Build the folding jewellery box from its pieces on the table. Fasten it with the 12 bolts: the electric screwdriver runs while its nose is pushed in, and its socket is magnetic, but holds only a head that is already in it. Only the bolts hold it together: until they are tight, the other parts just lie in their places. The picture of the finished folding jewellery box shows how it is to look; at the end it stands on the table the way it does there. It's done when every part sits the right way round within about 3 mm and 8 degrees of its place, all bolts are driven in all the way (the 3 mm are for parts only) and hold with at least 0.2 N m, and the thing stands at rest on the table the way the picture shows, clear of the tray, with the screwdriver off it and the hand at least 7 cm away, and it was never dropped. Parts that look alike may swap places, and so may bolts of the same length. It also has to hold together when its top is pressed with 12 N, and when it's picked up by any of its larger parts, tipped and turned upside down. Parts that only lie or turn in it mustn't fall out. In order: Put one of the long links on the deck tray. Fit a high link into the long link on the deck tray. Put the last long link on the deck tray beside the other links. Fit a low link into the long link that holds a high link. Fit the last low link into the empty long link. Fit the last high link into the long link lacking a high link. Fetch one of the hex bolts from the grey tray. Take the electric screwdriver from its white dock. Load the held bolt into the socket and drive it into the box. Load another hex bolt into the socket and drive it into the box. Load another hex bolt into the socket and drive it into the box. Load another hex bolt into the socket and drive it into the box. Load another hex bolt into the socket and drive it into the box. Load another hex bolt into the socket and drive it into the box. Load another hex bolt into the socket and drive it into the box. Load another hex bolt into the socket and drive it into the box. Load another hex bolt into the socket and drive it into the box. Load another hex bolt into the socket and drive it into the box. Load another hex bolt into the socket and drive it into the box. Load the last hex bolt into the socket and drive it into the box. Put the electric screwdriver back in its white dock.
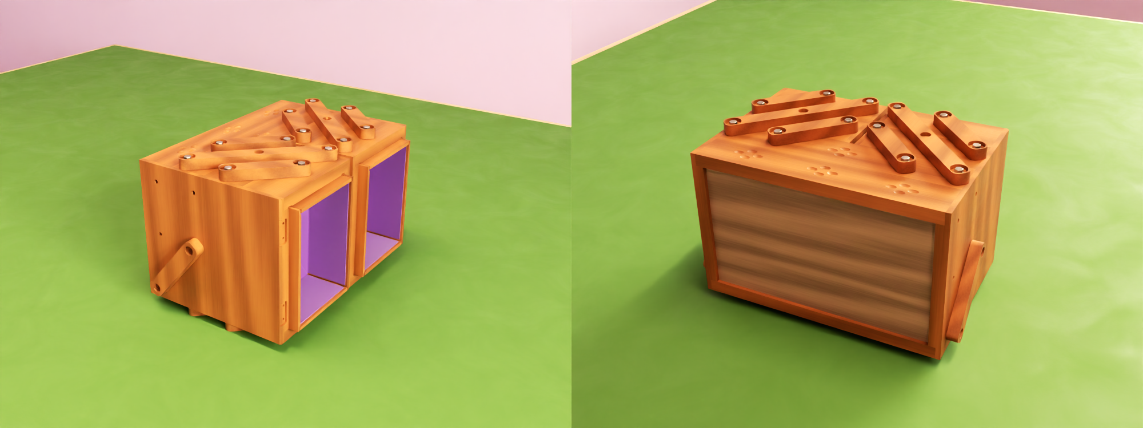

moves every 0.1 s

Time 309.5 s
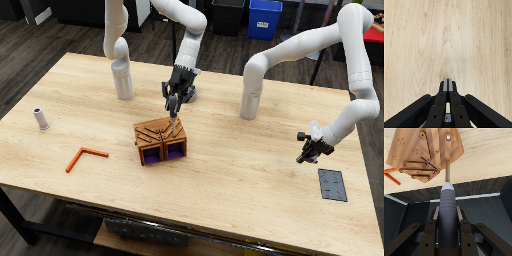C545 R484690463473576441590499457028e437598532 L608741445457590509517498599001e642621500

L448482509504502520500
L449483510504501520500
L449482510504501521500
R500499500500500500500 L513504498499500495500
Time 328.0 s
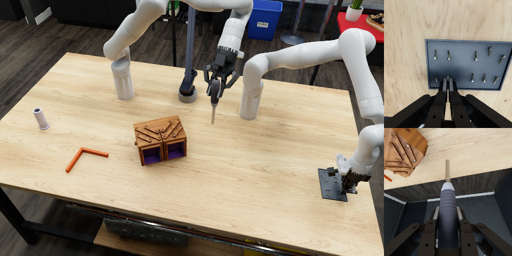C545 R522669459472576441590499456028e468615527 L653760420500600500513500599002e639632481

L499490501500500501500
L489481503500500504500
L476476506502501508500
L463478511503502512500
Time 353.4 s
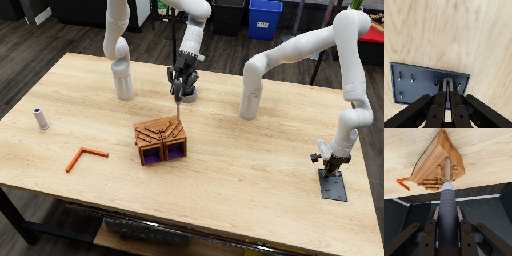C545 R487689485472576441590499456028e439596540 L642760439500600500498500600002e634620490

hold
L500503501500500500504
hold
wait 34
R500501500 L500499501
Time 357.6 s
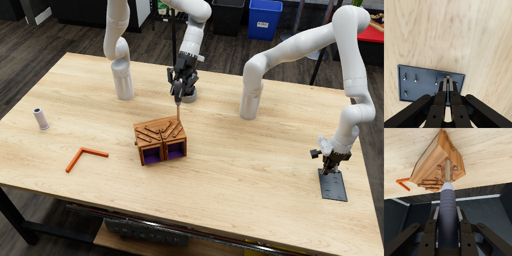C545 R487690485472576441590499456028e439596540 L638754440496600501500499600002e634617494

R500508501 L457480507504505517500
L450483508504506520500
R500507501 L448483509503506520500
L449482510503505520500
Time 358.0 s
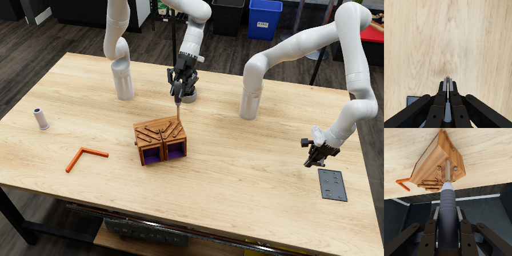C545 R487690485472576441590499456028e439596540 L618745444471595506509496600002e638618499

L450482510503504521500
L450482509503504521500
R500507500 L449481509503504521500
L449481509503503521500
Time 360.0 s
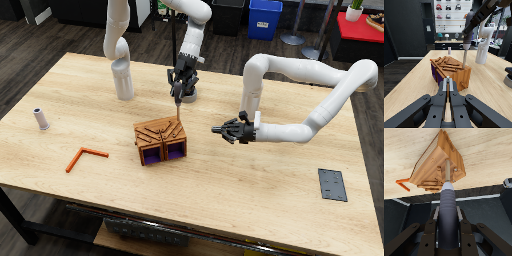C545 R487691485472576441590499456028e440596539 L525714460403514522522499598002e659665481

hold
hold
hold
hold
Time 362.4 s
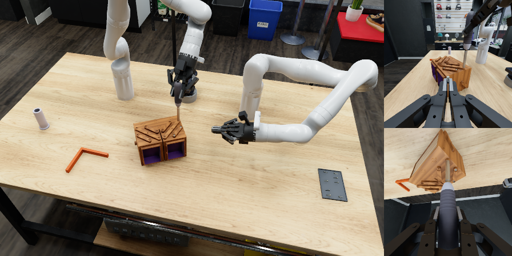C545 R487691485472576441590499456028e440596539 L525715460403514522522499598002e659665481

R502485499
R504472497
R515463489
R526473479
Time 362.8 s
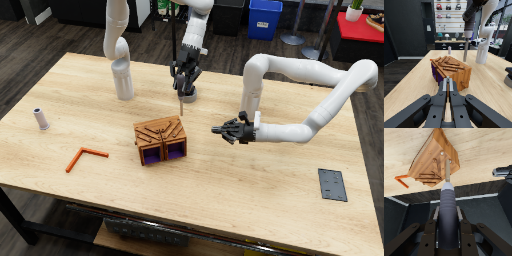C545 R492679482473577441590498457028e438595541 L525715460403514522522499598002e659665481

R533481472
R536482470
R534484472
R531487477 L500500500
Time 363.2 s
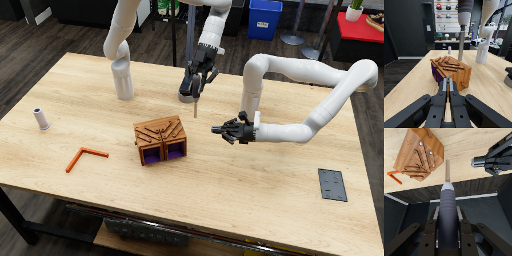C545 R507672470472577442590500456028e451603532 L524715460403514522522499598002e659665480

R528489480
R527491480
R523494481
R521496484
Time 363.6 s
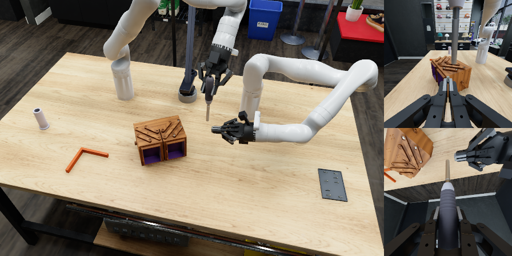C545 R518669462472577442590500456028e463611528 L524715460403514522522499598002e659665480

R516498487
R511500491
R506500495
hold
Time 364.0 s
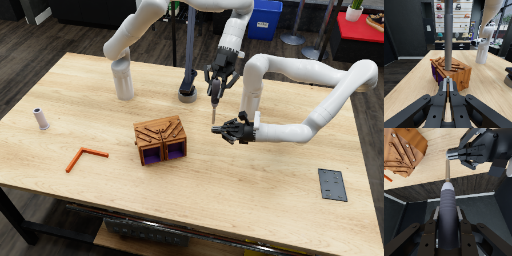C545 R522669459472576442590499456028e469616526 L524715460403514522522499598002e659665481

hold
hold
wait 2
R500500500500500501500
hold
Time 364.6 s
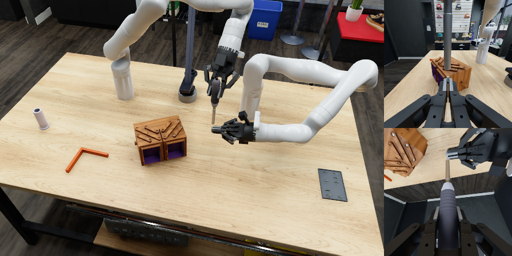C545 R522669458472576441590499456028e469616526 L525715460403514522522499598002e659665481

hold
R500499500
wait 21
R500500501
R500503501
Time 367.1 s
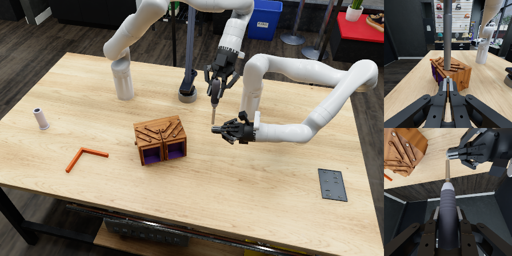C545 R522669459472576441590500456028e469616526 L524715460403514522522499598002e659665480

R500506501
R499507500
R499506500
R500504500
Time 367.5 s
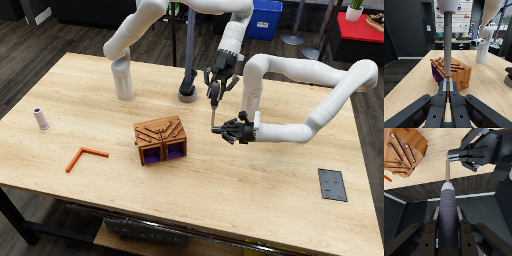C545 R522672459472576441590500456028e468616526 L524715460403514522522499598002e659665480

R501503501
R500502501
R500502500
R499501499
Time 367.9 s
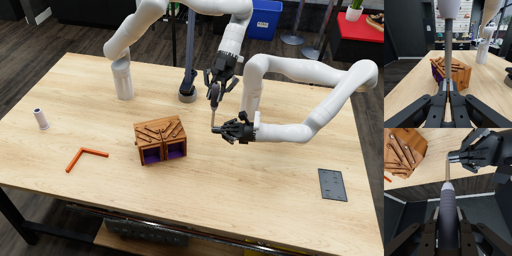C545 R522673459472576441590500456028e468616526 L524715460403514522522499598002e659665480

R499501499
R502501500
R503501502
R499501503 L500499500
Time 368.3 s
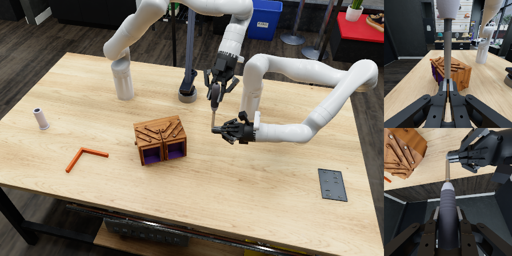C545 R522673459472576441590500456028e469616526 L525715460403514522522499598002e659665480

R497501501
R499501498
R502502498
R502502501
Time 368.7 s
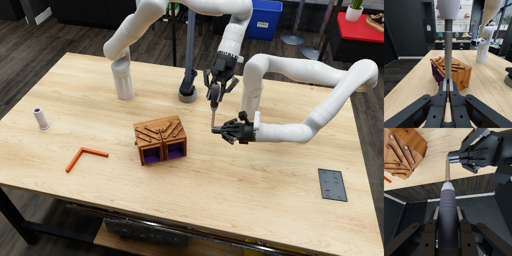C545 R522673459472576442590500456028e468616526 L525715460403514522522499598002e659665481

R501502503
R499502501
R498502498
R501502498
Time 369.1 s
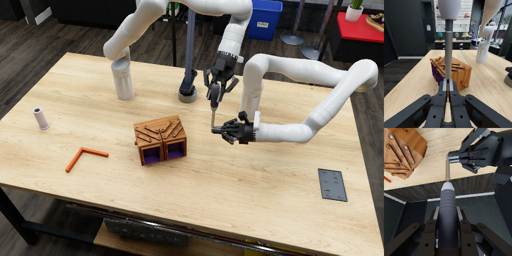C545 R522674459472576441590499457028e468616526 L524715460403515522522499598002e659665480

R502502500
R501503502
R499504501
R500506499
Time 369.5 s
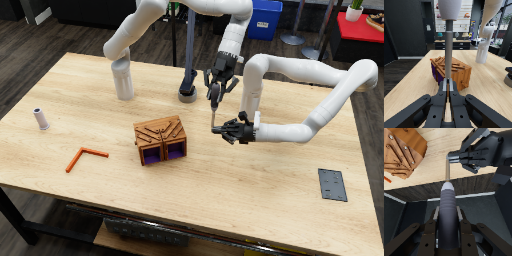C545 R522674459472576441590499456028e468616526 L525715460404515522522499598002e659665480

R501508498
R502510499
R502510499
R502508499
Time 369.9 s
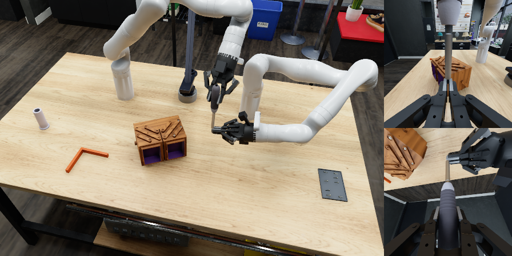C545 R522675459471576441590500456028e469616526 L525715460404515522522499598003e659664480

R502505499
R501501499
R501499500
R500498500
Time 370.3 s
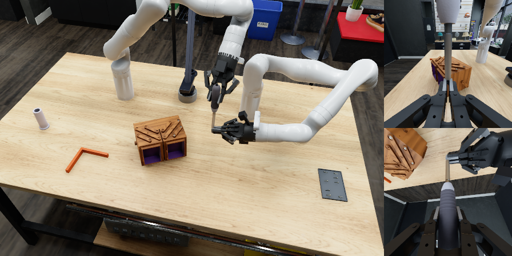C545 R522674458472576442590500456028e469617526 L525715460403515522522499598003e659664481

hold
R500501499
hold
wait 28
L500500500500500500514
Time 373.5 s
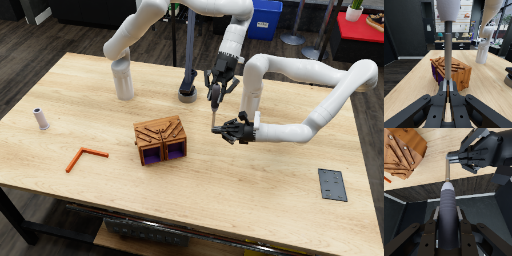C545 R522674458472576442590500456028e469616526 L525715460403514522522499598002e659665481

L500500500500500500503
hold
R500500500 L500499500
R499498500 L502499500
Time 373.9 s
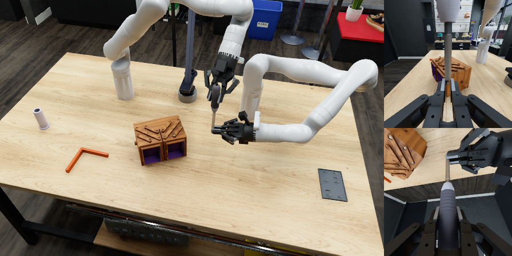C545 R522674458472576442590500456028e469617526 L525715460403514522522499598008e659665480

R497494501 L508498499
R490491501 L517499497502499499500e503489510
R477493501e475484500 L529501493507498495500
R466499502 L538504491513497490500
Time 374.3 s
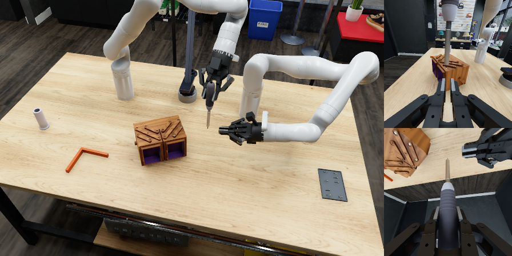C545 R515672459472576441590500456028e464613526 L534714458404518521519491598008e659659485

R461505503 L542508491520495484500
R460507504 L541512491525493481500
R458508503 L541513491526491480500
R457508503501500499500 L542512491525490480500
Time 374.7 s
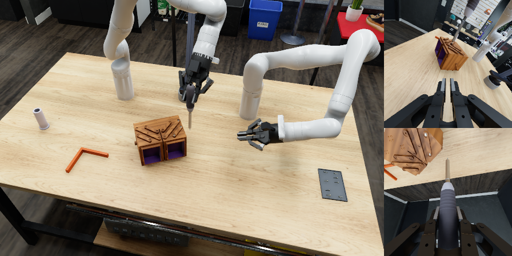C545 R498676460472576441590499457028e448603528 L552719455409536519501454589008e653640491

R458509502 L542511492524488480500
R459509501 L541512492524487480500
R461510501 L540512492524486480500
R465510502 L540513491523484480500
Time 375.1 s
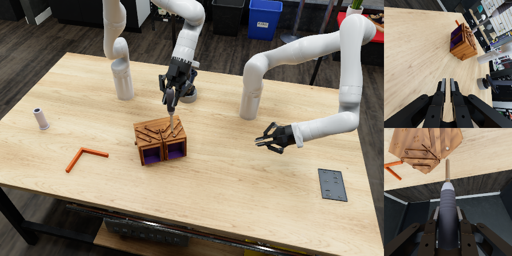C545 R480681460473576441590499457028e434596534 L570724451418554517468430564008e642626492

R473510502 L540513491521483480500
R485510501 L540513492520482481500
R494508500 L540512492519481481500
R498505500 L540513492518480481500
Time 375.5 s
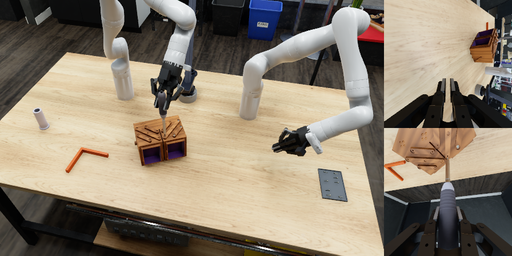C545 R474685460473576441590499457028e429595537 L587730448430570515435429528008e633618491

L539512491517479482500
L540510491516477482500
L540509493515477482500
L540509493513476482500
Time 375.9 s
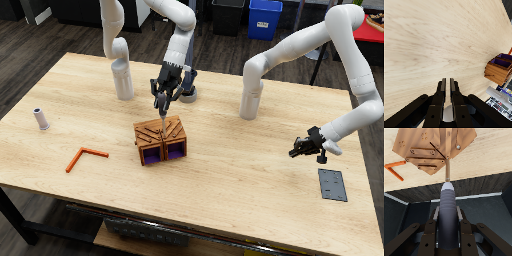C545 R474685460473576441590499457028e429595536 L605734444445583512417447486008e625614488

L539511494512475483500
L540510493510475484500
L539510494509475484500
L539510493508474484500
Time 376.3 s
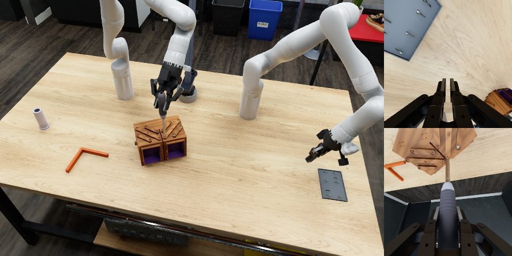C545 R474685460473576441590499457028e430595536 L622739442462592507420471447008e620613485

L539510492507473484500
L539510492506473485500
L536510493504473485500
L534512494503472485500
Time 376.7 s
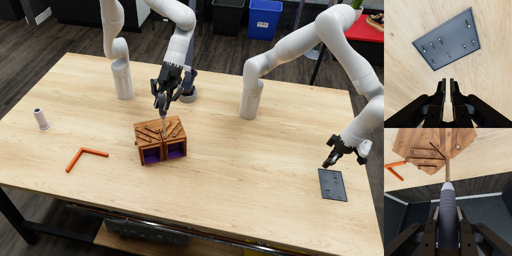C545 R474685460473576441590499457028e430595536 L639744439480598503446492416008e615613481

L532515495502472486500
L529518496501472487500
L519518498500477489500
L508515498499485492500
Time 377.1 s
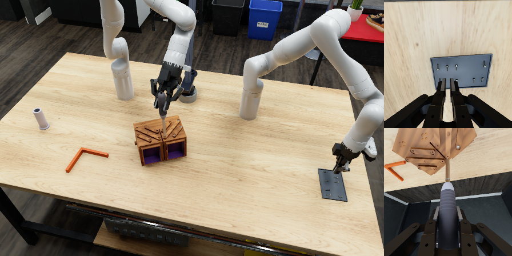C545 R474685460473576441590499457028e430595536 L650750437496600500480500402008e610615475

L501510500499493495500
hold
L500500500
L499501500500500500500
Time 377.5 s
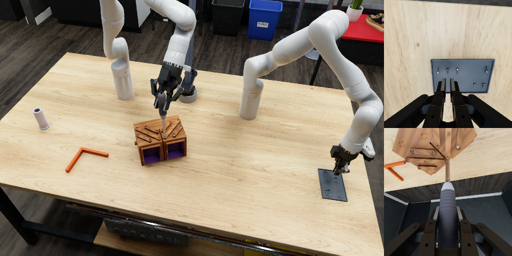C545 R474685460473576441590499457028e430595536 L650752438500600500484499401008e608615473

hold
hold
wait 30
L501501500
R500502501 L502507500
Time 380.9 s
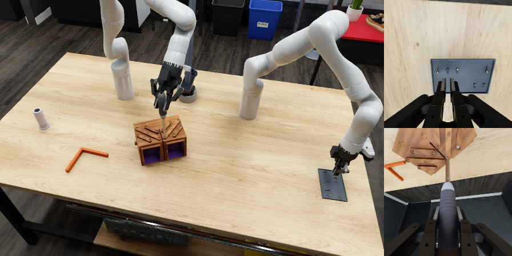C545 R474685460473576441590499457028e430595536 L650753438500600499484499401008e608615473

R500504501 L503513501500501500500
R501504500 L502516502
R501503500 L502513501
R500502500 L500510500
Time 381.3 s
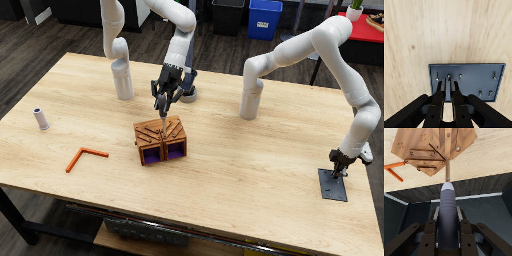C545 R474687460473576441590499457028e430595536 L651759438499600500483500401008e611619471

R500502500 L500506500
R500501500 L500504500
L500504500
R500500501
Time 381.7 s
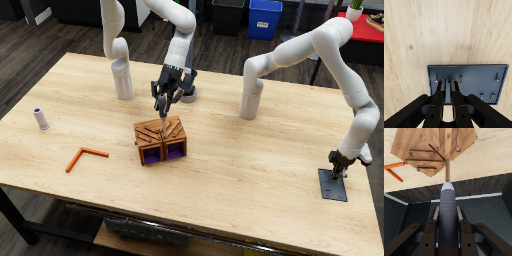C545 R474688460473576441590499457028e430595535 L651760438499600500483499401008e611619470

hold
hold
R499499501
R499500499
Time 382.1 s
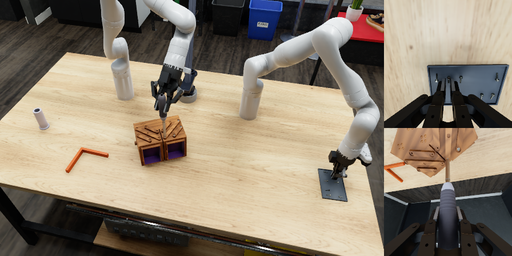C545 R474688460473576441590499457028e430595536 L651760438499600500483500401008e611619470

R500500498
R501501500
R502501502
R501501501
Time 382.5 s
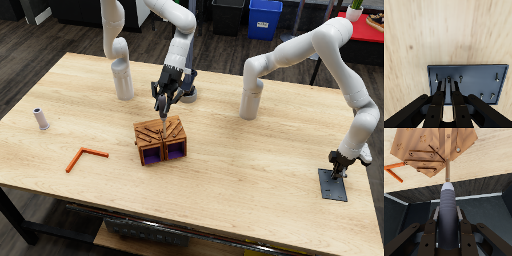C545 R474688460472576441590499457028e431595535 L651760438500600500483500401008e611619470

R500501500
L499503500
hold
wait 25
L499503500500500500495
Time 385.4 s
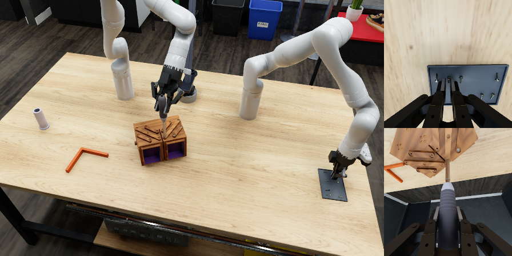C545 R474689460473576441590499457028e431595535 L651760438500600500483499401008e611619470

hold
hold
hold
L499500500
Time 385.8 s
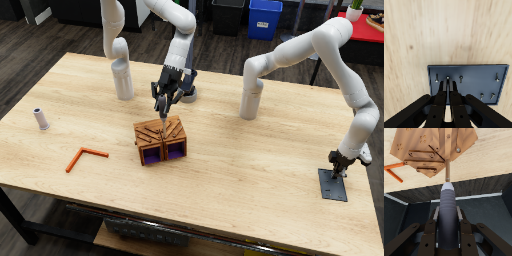C545 R474689460473576441590499457028e431595535 L651760438500600500483500401002e611619470

hold
R500501500
R500504500 L500502499
R500506501
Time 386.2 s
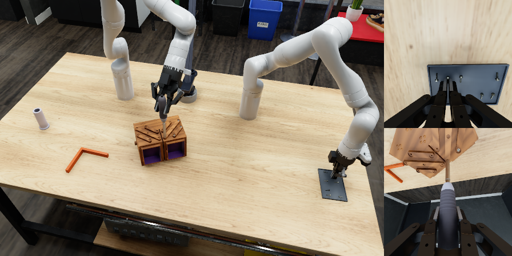C545 R474689460472576441590499457028e431596535 L651760438500600500483499401002e611619470

R501506501
R501508501
R501508500
R500508501 L500499500
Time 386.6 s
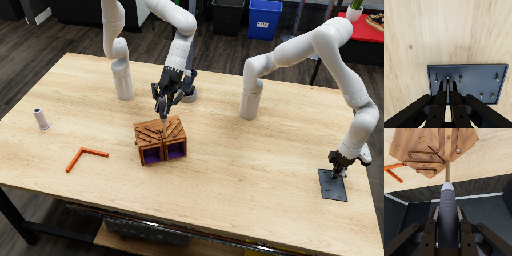C545 R474690460472576441590499457028e431596535 L651760438500600500483499401002e611619470

L500494500
R500507501 L498484500500503500500
L496472499500508500500
L490464500500516500500
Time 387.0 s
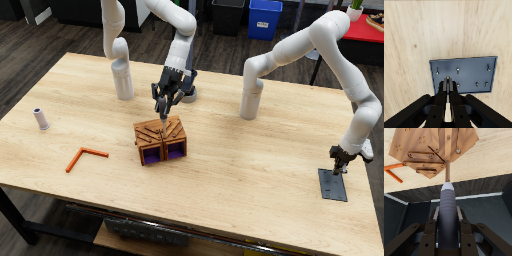C545 R474690460472576441590499457028e431596535 L650751438500600499475499403002e609616473

R500508500 L483461502501525500500
L477459504501531501500
L474457504500534502500
L473460505500535502500
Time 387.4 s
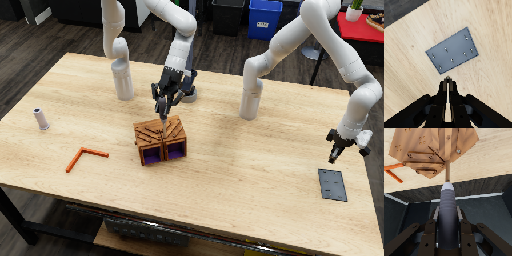C545 R474691460472576441590499457028e431596534 L639733439498600500433499426002e602605486

R500508501 L469466506501535503500
L466473508501534505500e502487529
L464478508500532507500e509490529
L464484508499531508500e509493523
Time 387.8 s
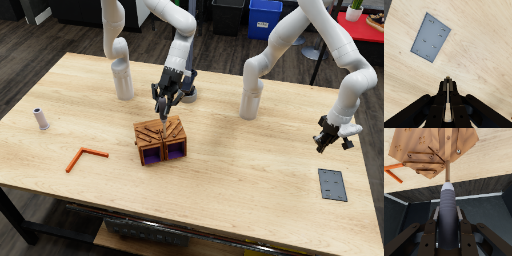C545 R474691460472576441590499457028e431596534 L624722442492600502406493468002e601598498

R500508500 L462487508498530509500e510496519
L462490508498529511500
R501508500 L462493506498528512500
L462496505497527513500
